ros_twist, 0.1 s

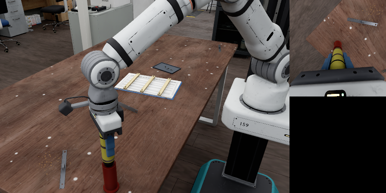R 576 -355 161, 1 -1 -100, -58 -81 0, 34. Base. Camera 968 -45 603, -77 -39 -51, -45 89 0

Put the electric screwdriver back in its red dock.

twist: {linear: {x: 0.000, y: 0.000, z: 0.000}, angular: {x: 0.00, y: 0.00, z: 0.00}}
gripper: {position: 0.001}
cmd_vel: {linear: {x: 0.000, y: 0.000}, angular: {z: 0.00}}
